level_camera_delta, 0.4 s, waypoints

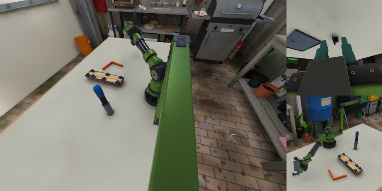R -28 479 996, 49 86 14, -41 9 91, 34. Camera 540, 0 78 62, 100 0 0

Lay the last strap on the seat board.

R551525522499500501500
